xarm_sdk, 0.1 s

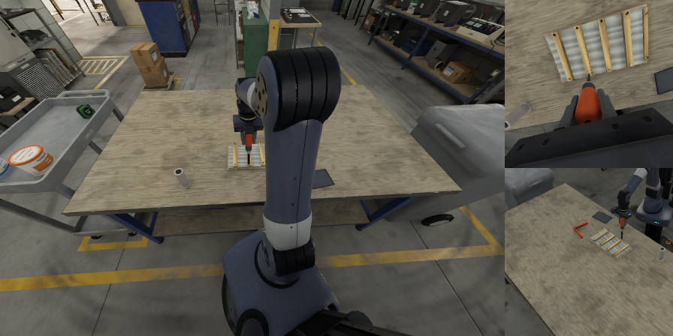R 487 -81 191, 1 0 -100, -31 -95 -1, 34. Base. Camera 8 122 688, 55 -25 -80, -42 -91 0
arm.set_servo_cartesian([486.8, -81.4, 190.9, -179.6, -0.3, -17.9])
arm.set_gripper_position(263)
base.move(0.0, 0.0, 0.0)

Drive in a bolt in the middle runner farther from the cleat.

arm.set_servo_cartesian([486.0, -82.5, 186.8, -179.9, 0.1, -18.0])
arm.set_gripper_position(188)
base.move(-0.1, 0.0, 0.0)
